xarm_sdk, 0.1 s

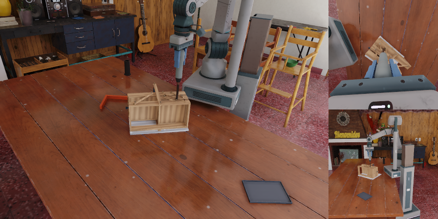R 101 450 333, 0 0 -100, 15 99 0, 35. Base. Camera -252 1337 679, 36 -77 -52, -89 -45 4
arm.set_servo_cartesian([101.3, 449.9, 333.3, 179.9, 0.0, 171.2])
arm.set_gripper_position(267)
base.move(0.0, 0.0, 0.0)

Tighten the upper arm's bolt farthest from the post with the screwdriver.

arm.set_servo_cartesian([101.1, 451.2, 333.2, 179.9, 0.1, 171.2])
arm.set_gripper_position(1)
